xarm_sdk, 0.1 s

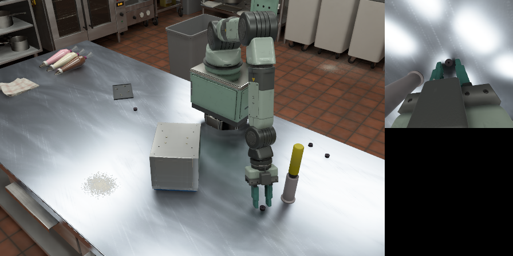R 353 410 21, 24 29 -93, 78 -63 0, 32. Camera 1136 790 892, -62 -54 -57, -66 75 0
arm.set_servo_cartesian([352.7, 409.9, 20.6, -180.0, -22.0, 50.9])
arm.set_gripper_position(292)

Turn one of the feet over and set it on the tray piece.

arm.set_servo_cartesian([352.6, 409.9, 18.2, -180.1, -21.9, 50.8])
